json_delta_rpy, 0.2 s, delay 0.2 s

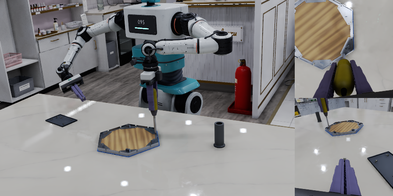R 406 -233 78, 16 90 -40, 93 -28 -26, 2. L 393 289 142, 0 1 -100, -92 -38 0, 34. Base. Camera 1464 1359 721, -66 -68 -34, -70 71 -7

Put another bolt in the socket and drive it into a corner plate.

{"right": {"position": {"x": -14.1, "y": -6.4, "z": 1.3}, "rotation": {"roll": 2.2, "pitch": -5.5, "yaw": 1.3}, "grip": 0.00}, "left": {"grip": 0.19}}
